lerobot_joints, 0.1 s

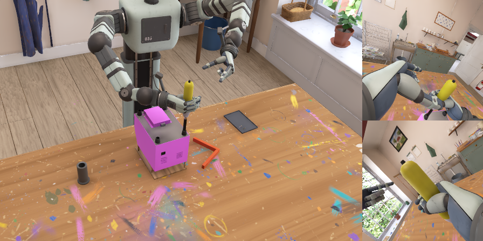R joints 106 22 34 67 -47 1 32, 677 -19 346, 2 100 5, 100 -2 1, 0, tips 11 47 97, 17 37 103, 4 32 100, -10 36 101. L joints 133 31 44 91 0 3 26, 653 39 430, 23 -91 -34, -97 -24 0, 60, tips 13 11 103, 13 -87 104, 6 -36 62, -8 -34 56. Torso joints 717. Base. Camera 1753 -579 1218, -71 32 -63, 37 93 7
{"right_j1.pos": 105.5, "right_j2.pos": 21.7, "right_j3.pos": 33.6, "right_j4.pos": 67.4, "right_j5.pos": -46.5, "right_j6.pos": 0.5, "right_j7.pos": 32.2, "right_grip.pos": 0, "right_thumb_x.pos": 11.4, "right_thumb_y.pos": 47.2, "right_thumb_z.pos": 96.8, "right_index_x.pos": 17.4, "right_index_y.pos": 37.4, "right_index_z.pos": 102.8, "right_middle_x.pos": 4.2, "right_middle_y.pos": 32.4, "right_middle_z.pos": 100.3, "right_ring_x.pos": -10.0, "right_ring_y.pos": 36.0, "right_ring_z.pos": 100.7, "left_j1.pos": 132.5, "left_j2.pos": 30.5, "left_j3.pos": 44.2, "left_j4.pos": 91.3, "left_j5.pos": 0.2, "left_j6.pos": 3.1, "left_j7.pos": 25.7, "left_grip.pos": 74, "left_thumb_x.pos": 12.5, "left_thumb_y.pos": 10.6, "left_thumb_z.pos": 102.9, "left_index_x.pos": 12.8, "left_index_y.pos": -87.3, "left_index_z.pos": 104.4, "left_middle_x.pos": 5.7, "left_middle_y.pos": -36.2, "left_middle_z.pos": 61.7, "left_ring_x.pos": -8.2, "left_ring_y.pos": -33.6, "left_ring_z.pos": 55.6, "t1.pos": 717.4, "forward.pos": 0.0, "left.pos": 0.0, "turn_left.pos": 0.0}

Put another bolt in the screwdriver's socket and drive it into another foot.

{"right_j1.pos": 105.6, "right_j2.pos": 21.7, "right_j3.pos": 33.6, "right_j4.pos": 67.1, "right_j5.pos": -46.3, "right_j6.pos": 0.3, "right_j7.pos": 32.5, "right_grip.pos": 0, "right_thumb_x.pos": 16.6, "right_thumb_y.pos": 64.1, "right_thumb_z.pos": 86.9, "right_index_x.pos": 15.6, "right_index_y.pos": 21.9, "right_index_z.pos": 94.4, "right_middle_x.pos": 4.6, "right_middle_y.pos": 31.6, "right_middle_z.pos": 99.6, "right_ring_x.pos": -9.8, "right_ring_y.pos": 34.8, "right_ring_z.pos": 100.1, "left_j1.pos": 132.5, "left_j2.pos": 30.5, "left_j3.pos": 44.2, "left_j4.pos": 91.3, "left_j5.pos": 0.2, "left_j6.pos": 3.2, "left_j7.pos": 25.7, "left_grip.pos": 74, "left_thumb_x.pos": 12.6, "left_thumb_y.pos": 10.4, "left_thumb_z.pos": 102.7, "left_index_x.pos": 13.4, "left_index_y.pos": -88.4, "left_index_z.pos": 103.7, "left_middle_x.pos": 5.7, "left_middle_y.pos": -37.1, "left_middle_z.pos": 61.0, "left_ring_x.pos": -8.2, "left_ring_y.pos": -33.6, "left_ring_z.pos": 55.7, "t1.pos": 717.5, "forward.pos": 0.0, "left.pos": 0.1, "turn_left.pos": 0.0}
